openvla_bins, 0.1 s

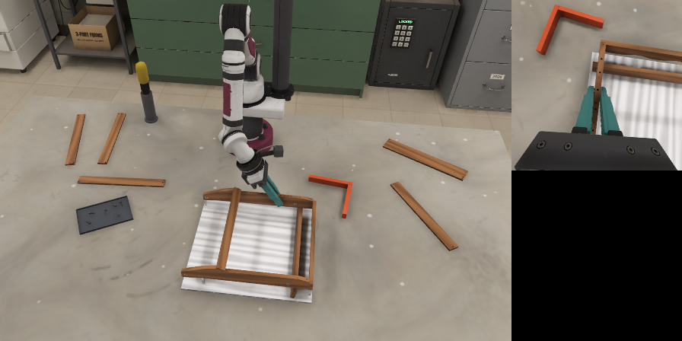R 64 82 1278, 50 66 56, -8 68 -73, 10. Camera 997, 0 -72 -69

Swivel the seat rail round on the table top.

119 126 130 128 117 119 2
